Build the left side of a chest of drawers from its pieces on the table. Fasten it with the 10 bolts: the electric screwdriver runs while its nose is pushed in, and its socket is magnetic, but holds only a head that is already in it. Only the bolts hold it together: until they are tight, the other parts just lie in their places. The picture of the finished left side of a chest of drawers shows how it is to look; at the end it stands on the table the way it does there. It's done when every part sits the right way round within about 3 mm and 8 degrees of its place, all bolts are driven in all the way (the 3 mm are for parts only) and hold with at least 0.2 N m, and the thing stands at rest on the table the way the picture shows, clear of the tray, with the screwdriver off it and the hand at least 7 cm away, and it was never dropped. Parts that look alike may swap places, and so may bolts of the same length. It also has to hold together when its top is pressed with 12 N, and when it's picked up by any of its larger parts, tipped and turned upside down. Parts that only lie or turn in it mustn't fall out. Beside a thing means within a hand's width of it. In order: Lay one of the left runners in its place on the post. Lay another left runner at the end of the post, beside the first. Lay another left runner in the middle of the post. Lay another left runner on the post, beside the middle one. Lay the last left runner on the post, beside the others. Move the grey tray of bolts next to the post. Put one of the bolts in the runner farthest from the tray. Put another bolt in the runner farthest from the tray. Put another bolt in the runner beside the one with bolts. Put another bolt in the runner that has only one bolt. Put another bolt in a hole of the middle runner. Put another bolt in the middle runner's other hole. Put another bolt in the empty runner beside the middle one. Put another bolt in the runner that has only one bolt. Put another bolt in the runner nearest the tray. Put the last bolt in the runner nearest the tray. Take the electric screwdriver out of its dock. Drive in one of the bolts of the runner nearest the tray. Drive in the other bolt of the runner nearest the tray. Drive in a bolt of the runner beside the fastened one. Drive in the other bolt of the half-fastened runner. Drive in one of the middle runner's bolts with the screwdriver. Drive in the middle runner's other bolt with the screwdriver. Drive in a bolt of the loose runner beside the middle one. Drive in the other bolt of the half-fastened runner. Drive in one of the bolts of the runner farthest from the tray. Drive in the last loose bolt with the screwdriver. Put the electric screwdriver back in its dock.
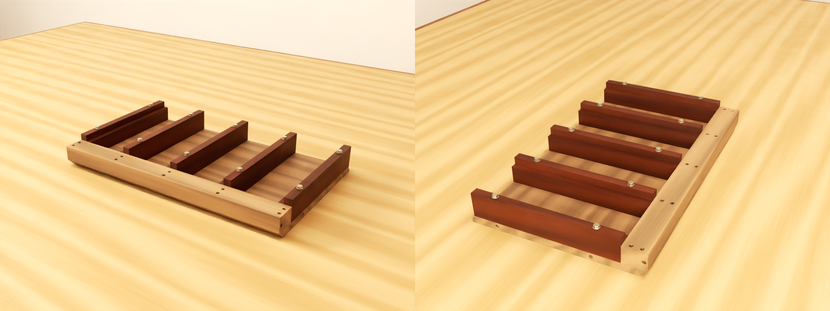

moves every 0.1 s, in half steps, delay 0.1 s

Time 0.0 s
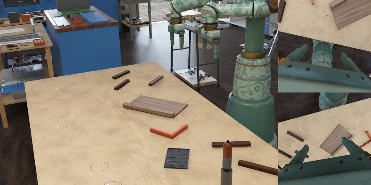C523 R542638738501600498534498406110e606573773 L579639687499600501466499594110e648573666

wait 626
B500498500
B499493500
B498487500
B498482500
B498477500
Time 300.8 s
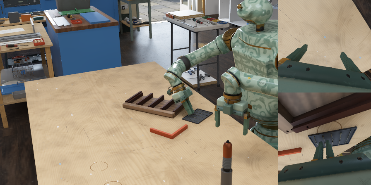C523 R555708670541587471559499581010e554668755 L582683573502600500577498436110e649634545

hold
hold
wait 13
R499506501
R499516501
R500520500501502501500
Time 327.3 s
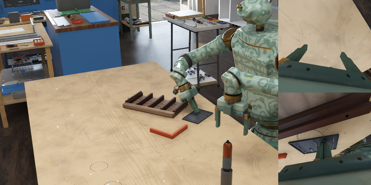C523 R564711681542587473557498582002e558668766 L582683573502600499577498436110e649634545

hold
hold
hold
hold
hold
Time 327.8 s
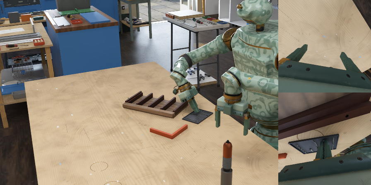C523 R564711681542587473557498582002e558668766 L582683573502600499577498436110e649634545

hold
hold
hold
hold
hold
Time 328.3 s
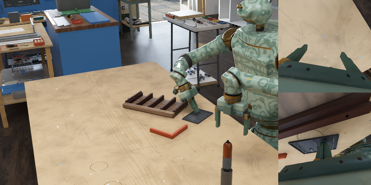C523 R564711681542587473557498582002e558668766 L582683573502600499577498436110e649634545

hold
hold
hold
hold
hold
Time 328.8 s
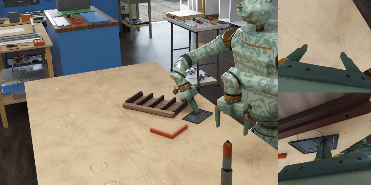C523 R564711681542587473557498582002e558668766 L582683573502600499577498436110e649634545

hold
R500496500
R500484500
R496464504500500503500
R484442516501500507500
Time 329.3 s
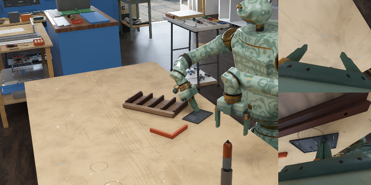C523 R564706682540588473557499582002e557666767 L582683573502600499577498436110e649634545

R465434530501496516500
R442442547502492533500
R425458558504490547500
R417474564507488552500
R413484565510486555500
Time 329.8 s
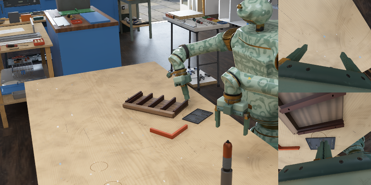C523 R546695696508597479547515587002e557655776 L582683573502600500577498436110e649634545

R414492567512486557500
R414494567514488557500
R413494568517488557500
R413492568520488556500
R413490568521488555500
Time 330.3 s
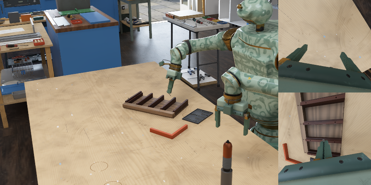C523 R522694714461592491526520594002e563652786 L582683573502600500577498436110e649634545

R415490568523488554500
R415490568526490554500
R415492568527492552500
R415494571528494551500
R418498571526494545500
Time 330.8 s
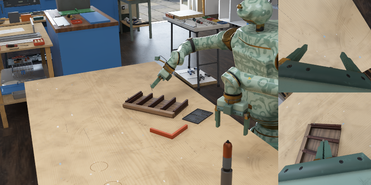C523 R502692731427568505513507599002e571652794 L582683573502600500577498436110e649634545

R424506565520496531500
R438516554513498518500
R459526536
R479532518
R494532506499500501500
